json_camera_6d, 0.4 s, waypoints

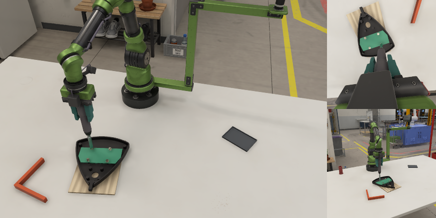R -268 23 1002, 0 75 66, -98 -12 14, 35. Camera 878, 0 -74 -67
{"arm": {"position": [-0.268, 0.023, 1.002], "rotation": [-0.180, 0.650, -0.738, -0.984, -0.115, 0.138], "gripper": 0.035}}

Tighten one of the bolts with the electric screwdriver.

{"arm": {"position": [-0.268, 0.028, 1.007], "rotation": [-0.180, 0.653, -0.735, -0.984, -0.117, 0.138], "gripper": 0.000}}
